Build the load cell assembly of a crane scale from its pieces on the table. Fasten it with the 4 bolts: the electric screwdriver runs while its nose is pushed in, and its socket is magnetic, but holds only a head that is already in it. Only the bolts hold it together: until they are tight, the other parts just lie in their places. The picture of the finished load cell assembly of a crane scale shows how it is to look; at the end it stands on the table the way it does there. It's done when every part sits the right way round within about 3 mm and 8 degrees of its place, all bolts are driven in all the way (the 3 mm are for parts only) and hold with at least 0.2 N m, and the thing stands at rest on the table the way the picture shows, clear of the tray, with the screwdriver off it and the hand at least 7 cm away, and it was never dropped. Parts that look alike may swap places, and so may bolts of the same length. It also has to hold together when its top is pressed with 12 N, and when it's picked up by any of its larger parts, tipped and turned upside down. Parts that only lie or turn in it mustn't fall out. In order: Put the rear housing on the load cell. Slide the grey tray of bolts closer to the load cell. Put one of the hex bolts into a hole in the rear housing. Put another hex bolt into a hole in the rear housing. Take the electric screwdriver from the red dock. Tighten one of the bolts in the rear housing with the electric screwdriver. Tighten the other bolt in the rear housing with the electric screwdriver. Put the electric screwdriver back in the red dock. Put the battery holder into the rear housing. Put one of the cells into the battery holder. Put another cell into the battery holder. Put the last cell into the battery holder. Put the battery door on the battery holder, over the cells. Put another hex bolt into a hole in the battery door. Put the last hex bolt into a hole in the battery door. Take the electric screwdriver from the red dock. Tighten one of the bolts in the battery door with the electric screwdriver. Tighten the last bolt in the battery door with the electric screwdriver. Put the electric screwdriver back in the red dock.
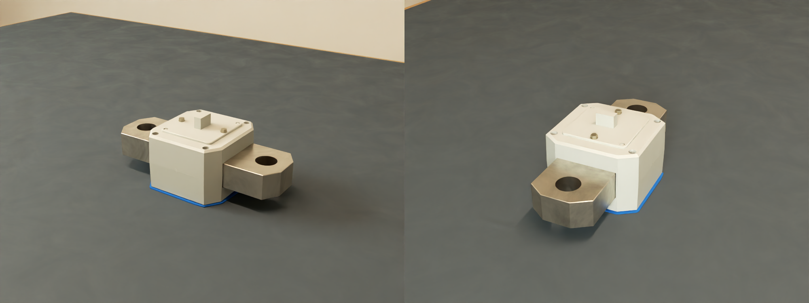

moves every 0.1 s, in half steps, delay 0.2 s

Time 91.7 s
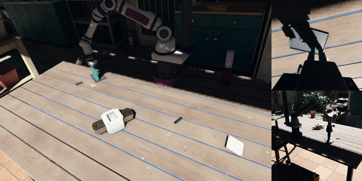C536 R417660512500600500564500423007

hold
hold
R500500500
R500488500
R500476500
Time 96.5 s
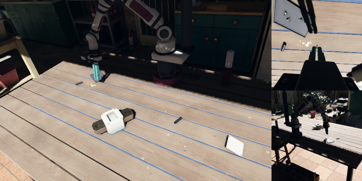C536 R423648491485596478584501446006

R525484430474472509500
R527488431474472509500
R529488431474470509500
R526486433473470507500
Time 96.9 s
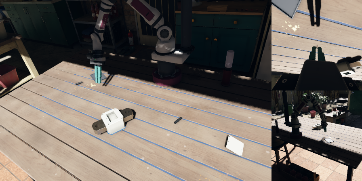C536 R429645476484590460593500463006

R524484432474472505500
R525486430472472502500
R529488431472470502500
R530490434472472502500
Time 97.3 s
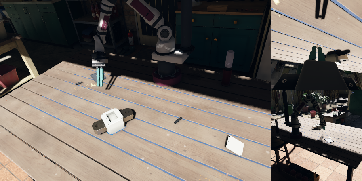C536 R434642462489581442598500483006

R533490433473472500500
R534488435473472498500
R534488435473470498500
R534488437472470496500
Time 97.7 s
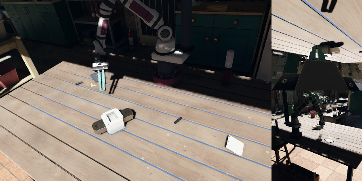C536 R441640448502569428600500503006

R533490439473472494500
R530490440473472494500
R530490440473472494500
R532490443473472492500
